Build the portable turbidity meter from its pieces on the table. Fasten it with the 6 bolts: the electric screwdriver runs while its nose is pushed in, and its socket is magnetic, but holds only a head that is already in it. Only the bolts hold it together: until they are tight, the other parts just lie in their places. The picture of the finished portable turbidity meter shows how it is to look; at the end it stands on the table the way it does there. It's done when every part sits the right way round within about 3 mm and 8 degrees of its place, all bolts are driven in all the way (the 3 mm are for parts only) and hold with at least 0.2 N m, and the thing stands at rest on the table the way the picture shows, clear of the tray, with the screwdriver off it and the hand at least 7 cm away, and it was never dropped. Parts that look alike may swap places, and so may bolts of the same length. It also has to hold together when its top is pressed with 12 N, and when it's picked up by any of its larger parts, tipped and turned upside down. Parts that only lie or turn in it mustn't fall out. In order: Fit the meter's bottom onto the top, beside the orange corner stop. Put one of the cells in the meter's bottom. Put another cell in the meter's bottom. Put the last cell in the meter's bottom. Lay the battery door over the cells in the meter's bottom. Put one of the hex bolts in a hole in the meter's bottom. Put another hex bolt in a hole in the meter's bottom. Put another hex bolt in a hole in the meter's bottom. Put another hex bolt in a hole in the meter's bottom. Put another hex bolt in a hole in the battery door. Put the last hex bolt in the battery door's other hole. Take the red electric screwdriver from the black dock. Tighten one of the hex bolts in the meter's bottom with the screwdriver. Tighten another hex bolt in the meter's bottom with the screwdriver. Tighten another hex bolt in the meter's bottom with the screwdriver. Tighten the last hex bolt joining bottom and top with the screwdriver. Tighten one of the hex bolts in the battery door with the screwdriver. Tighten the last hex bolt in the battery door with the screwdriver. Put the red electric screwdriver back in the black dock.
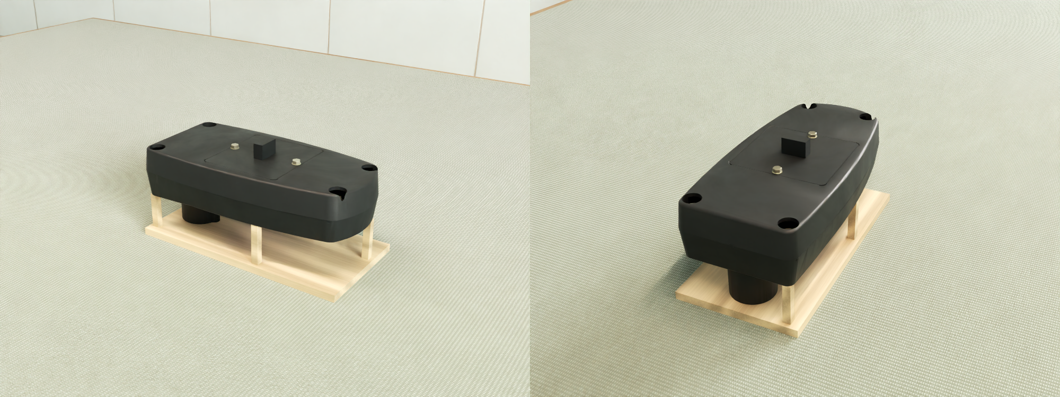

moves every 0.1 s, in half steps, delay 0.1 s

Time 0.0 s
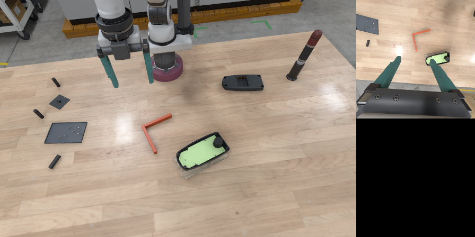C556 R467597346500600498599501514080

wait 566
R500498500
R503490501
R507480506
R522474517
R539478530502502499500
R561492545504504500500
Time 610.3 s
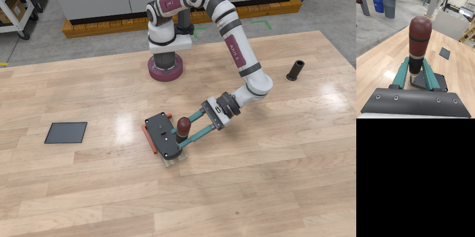C556 R494624318417543464453483587034

hold
hold
hold
hold
hold
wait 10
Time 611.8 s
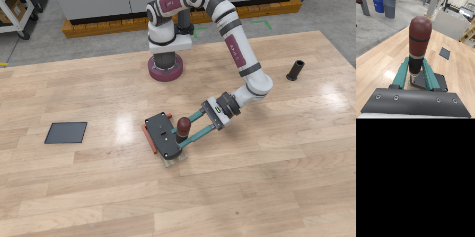C556 R494624318417543464453483587034

hold
hold
hold
hold
hold
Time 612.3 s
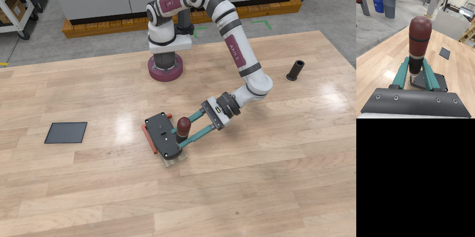C556 R494624318417543464453483587034

hold
hold
hold
hold
hold
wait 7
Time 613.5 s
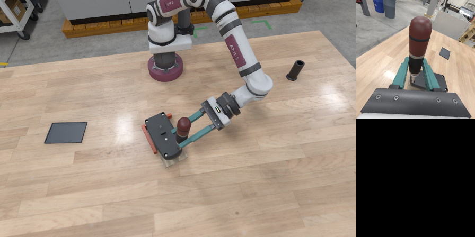C556 R494624318417543464453483587034

hold
hold
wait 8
R501502502
R503506503
R504508505
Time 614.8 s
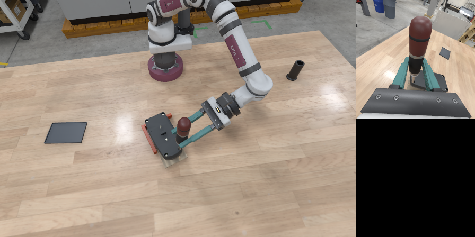C556 R494625318418543464453483587034

R501506504
R510502509497498510500
R516502513493498516500
R494504502503502497500
R469506486517506472500
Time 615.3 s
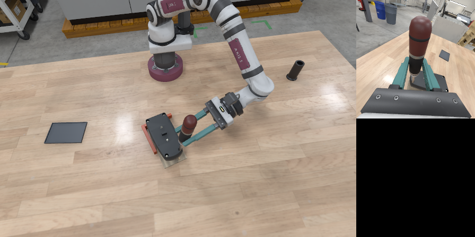C556 R495626319416539462453483587034

R488502496508502488500
R523498515492496523500
R512500508498498511500
R477504490514504480500
R487502494509504490500
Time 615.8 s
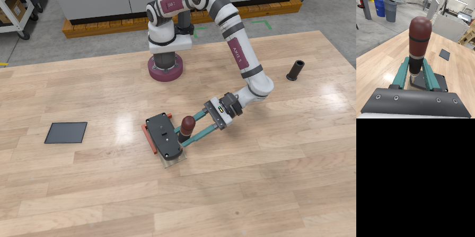C556 R493626318419546465453483586034

R524498512492498524500
R524498508494496524500
R496500491510500498500
R484500487512504487500
R490494495
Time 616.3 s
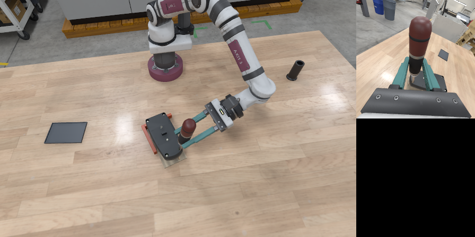C556 R495626318416543465453479586034

R494490502497500497500
R493488505495500498500
R494492502
hold
hold
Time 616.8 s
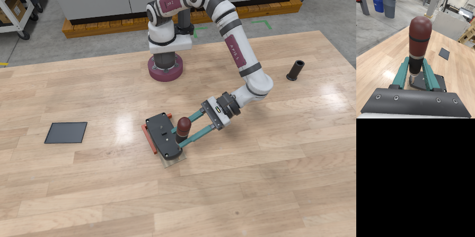C556 R493624318417543464453481586034

R500498500
R500498500499500498500
hold
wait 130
R501496502
R496490506497500499500
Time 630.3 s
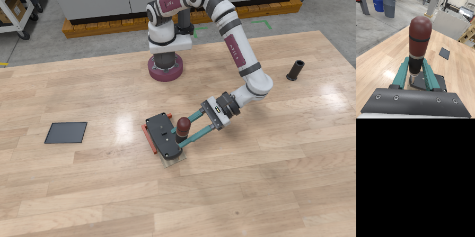C556 R493624318417544464453482586034

R489480511495500498500
R476468522490500497500
R463464538487500494500
R451470549484500491500
R448482555484502491500
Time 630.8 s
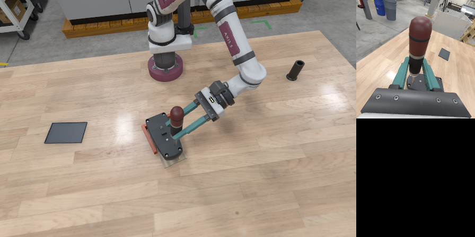C556 R488618324420544460451491587034

R459494544486504492500
R472500528492502495500
R486502514
R494500507
hold
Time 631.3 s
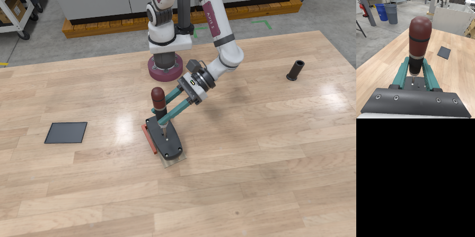C556 R480617332422544456452501588034

hold
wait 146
R502502499
R506512500
R509522501498500501500
R507522502
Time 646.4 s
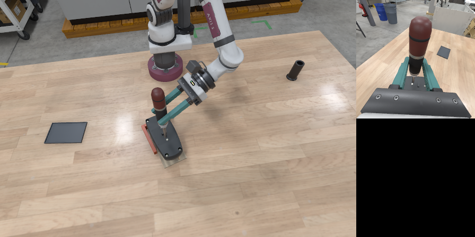C556 R480619332422544456452501588034

R503516501
R500508500
hold
R500500500
R500500500
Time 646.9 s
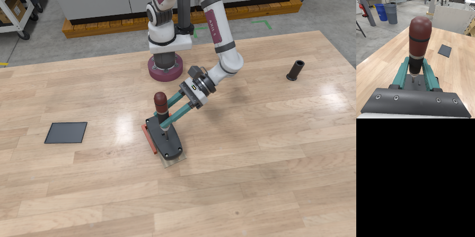C556 R481622332421544456452501588034

hold
R499500498
hold
R502502499
R502504499
R500504500
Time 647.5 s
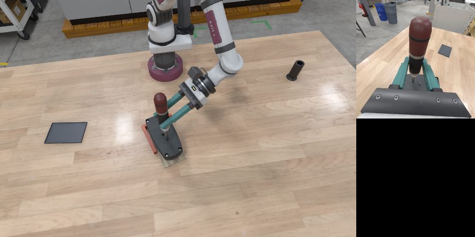C556 R481623332421544456452501588034

R500506500
R500508500
R500508500
R500508500
R500508500
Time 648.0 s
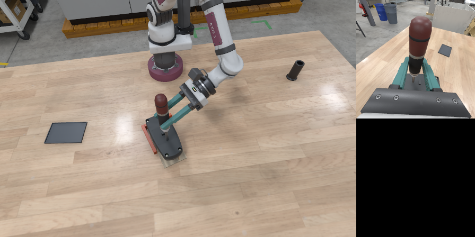C556 R481624332421544456452501588034

hold
hold
hold
hold
hold
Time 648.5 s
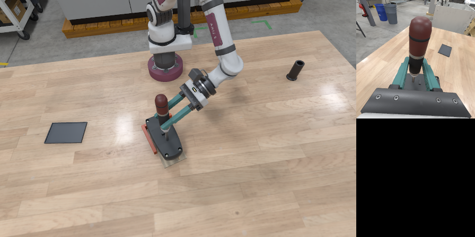C556 R481624332421543456452501588034

hold
hold
hold
R500508500
R500510500
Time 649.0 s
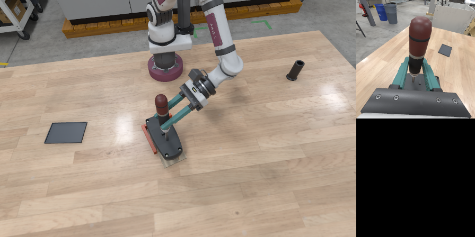C556 R481624332421543456452501588034

hold
hold
R498510501
hold
R497510499
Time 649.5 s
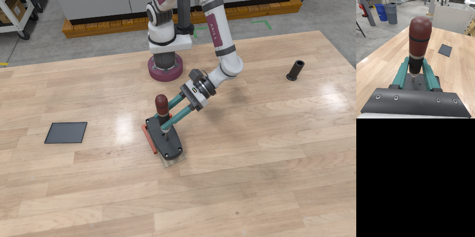C556 R481624332421543456452501588034

hold
R498510501
hold
R498510501
hold
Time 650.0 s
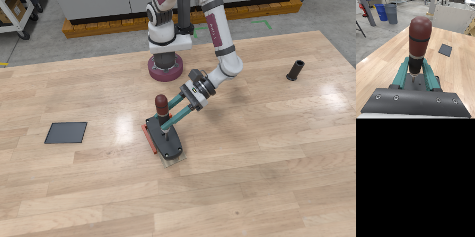C556 R481624332421543456452501588034

hold
hold
hold
hold
hold
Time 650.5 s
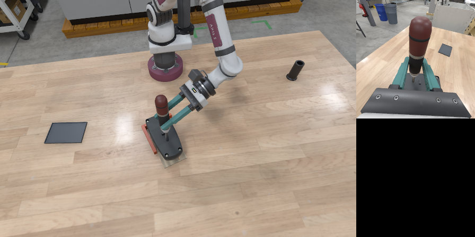C556 R481625332421543456452501588034

hold
hold
hold
hold
R498506501
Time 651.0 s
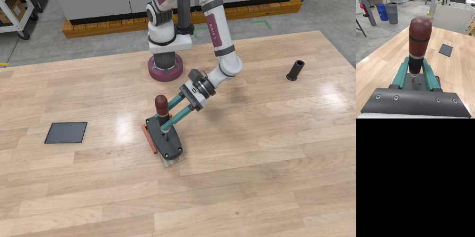C556 R481625332421543456452501588034

R498502501
R498498501
hold
R498502501
hold
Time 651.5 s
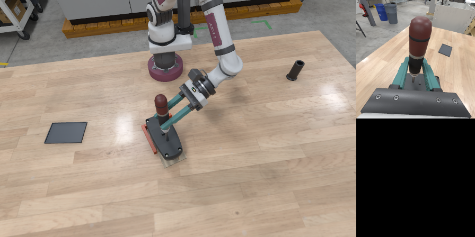C556 R481624332422544456452501587034

hold
hold
hold
hold
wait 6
R502502495506500504500
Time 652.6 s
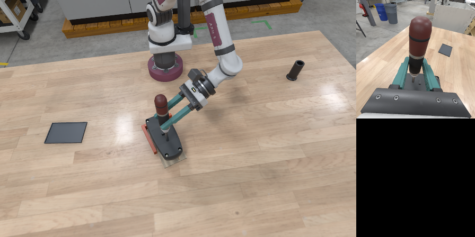C556 R481624332422544456452502588034

R508500482518500508500
R513502472527500513500
R515504466529500514500
R517508466528498513500
R516508468526498511500
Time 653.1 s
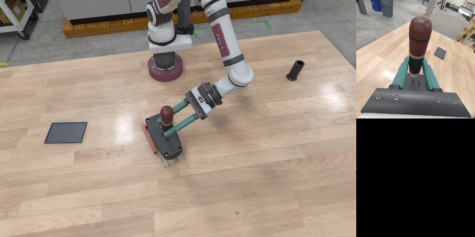C556 R484625325416544468454476586034

R514508471519498510500
R510506477514498508500
R507500484508498505500
R505494490
R500490496497498499500
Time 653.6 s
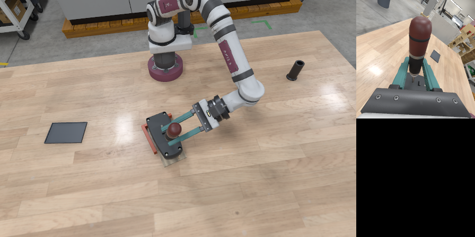C556 R486626321413542473456462581034

R494488500493498498500
R492490501493500498500
R494494502
hold
hold
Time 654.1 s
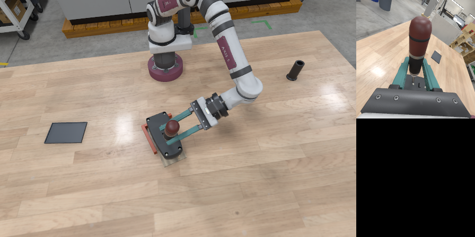C556 R485624321414542471455465582034

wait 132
R500496500499500498500
R499490503497500499500
R494480511493500498500
R487472528487502494500
R480468548481504490500
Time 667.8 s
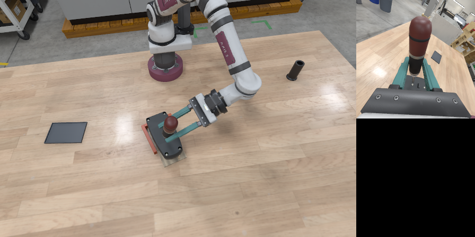C556 R484621323415543469454471584034

R471468569474506489500
R465474580472506487500
R464486578472508489500
R469496568477508490500
R478504547484506493500
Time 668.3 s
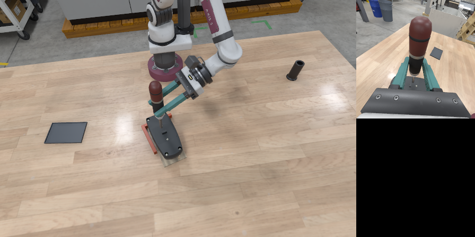C556 R475616341419544461455497589034

R486506529492504495500
hold
R498500505
hold
hold
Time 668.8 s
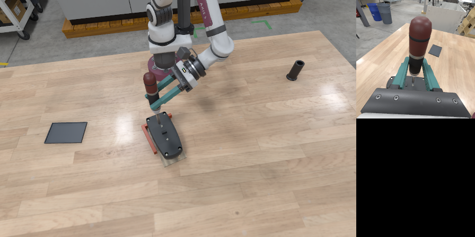C556 R473617345419544461457501590034

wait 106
R502500499
R505508502
R510518505
R510522505
R508518503
R503512503500500500500
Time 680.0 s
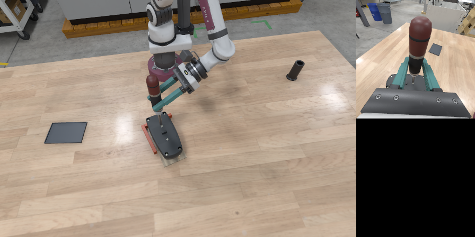C556 R475621346419544461457501590034

hold
R498502501
hold
R497500499
R499500496
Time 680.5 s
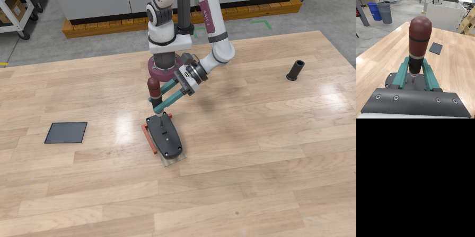C556 R475622346419544461457501590034

R499500498
R501502502
R501502502
R500504500
R498506501
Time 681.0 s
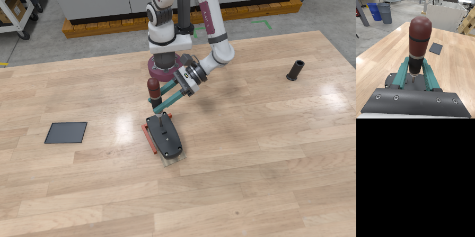C556 R475623346419544461457501590034

R498506501
R500508500
R500510500
hold
hold
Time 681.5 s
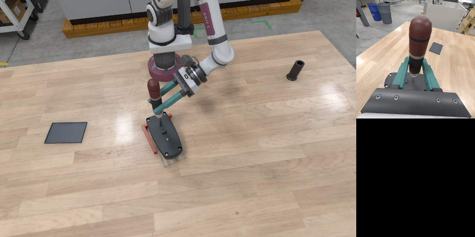C556 R475624346419544461457501590034

hold
hold
hold
hold
hold
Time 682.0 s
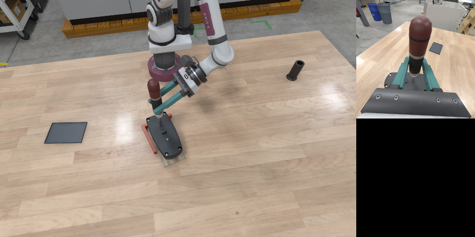C556 R475624346419544461457501590034

hold
hold
R500506500
R500508500
R500508500
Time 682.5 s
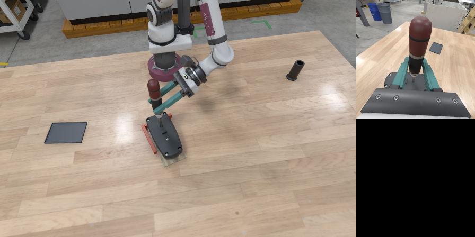C556 R475624346419544461457501590034

hold
R500510500
hold
R497510499
R497512499
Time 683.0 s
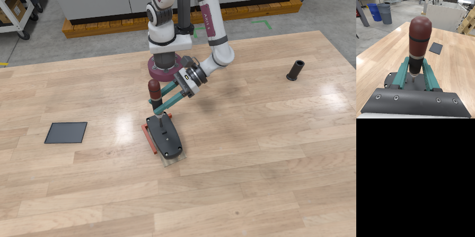C556 R475624346419543461457501590034

hold
hold
hold
hold
hold
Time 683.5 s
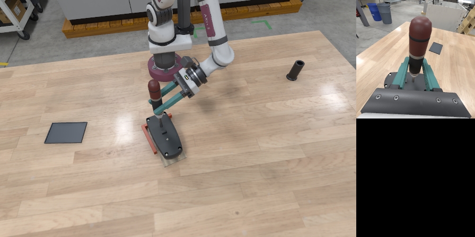C556 R475624346419543461457501590034

hold
hold
hold
hold
hold
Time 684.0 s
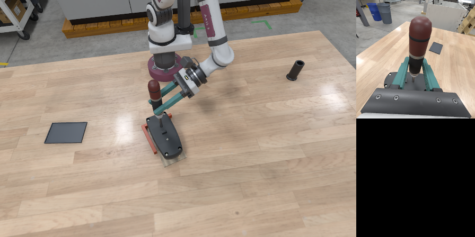C556 R475625346419543461457501590034

hold
hold
hold
hold
R500504500
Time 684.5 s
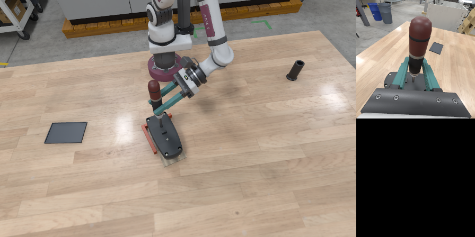C556 R475625346419544460456501590034

R499500498
R499498498
hold
hold
hold
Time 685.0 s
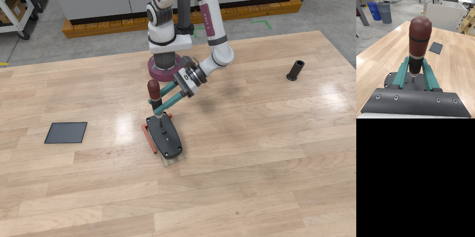C556 R475624346419544461457501590034

hold
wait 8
R501502497503500501500
R505500485513500506500
R510500475523500510500
R511504468528500513500
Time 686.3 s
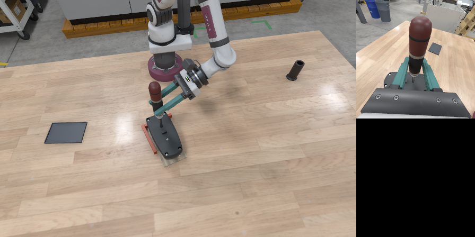C556 R476624343417544466458490590034

R513506467528498513500
R514508469527496513500
R513506472523496510500
R510506477516498509500
R507502480511498506500
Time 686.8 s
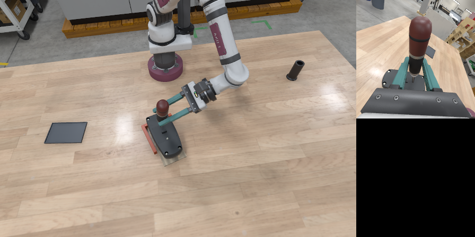C556 R479626336412542477460465585034

R505496485
R502492493
R497488499496498500500
R493490503495500498500
R494494502
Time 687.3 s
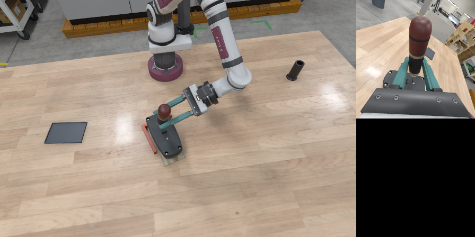C556 R479624334412541475459464584034

hold
hold
R500498500
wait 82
R504496499
R513488495498498501500
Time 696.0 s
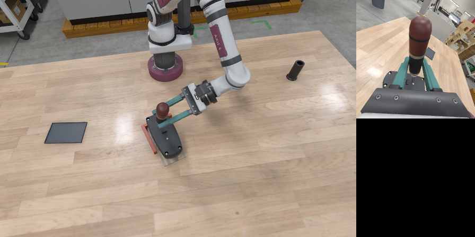C556 R479624334412542476460465584034

R529480491497494499500
R552472486499488496500
R576468485498482494500
R597470490498476494500
R606474497498474494500
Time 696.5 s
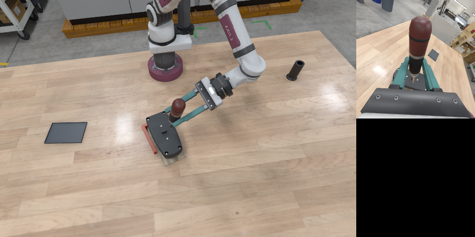C556 R494617332418544464448468579034

R609480505498474494500
R610482513497474493500
R611482519497472493500
R608482524497472493500
R610482528497474493500
